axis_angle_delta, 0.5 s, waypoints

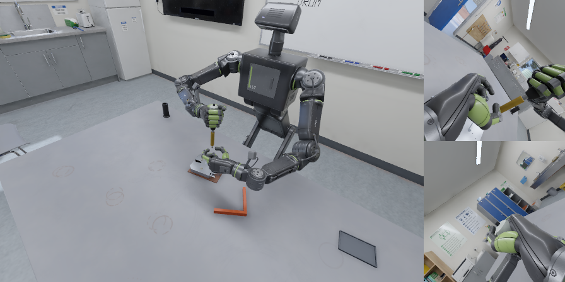R 465 63 339, -37 92 14, 91 34 22, 0, tips 36 65 102, 19 34 73, 5 33 72, -9 30 67, -21 29 64. L 527 31 187, -50 -87 0, -87 50 0, 11, tips 17 -28 107, 18 -65 108, 6 -44 71, -10 -41 62, -22 -40 56. Base. Camera 993 422 714, -60 -50 -63, -65 76 2

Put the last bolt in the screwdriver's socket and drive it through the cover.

right position: -5.5 2.2 -7.2; rotation: -0.16 0.14 0.98 13.4; thumb: -0.2 0.9 -0.6; index: 0.2 0.7 -2.1; middle: -0.1 0.9 -1.7; ring: 0.0 1.3 -1.7; little: -0.1 1.0 -1.5
left position: -2.6 7.9 3.3; rotation: 0.86 -0.51 -0.01 22.0; gripper: 1.1; thumb: 0.0 0.0 0.0; index: 0.0 0.0 0.0; middle: 0.0 0.0 0.3; ring: 0.0 0.0 0.4; little: 0.0 0.0 0.3
base: 0.0 0.0 0.0
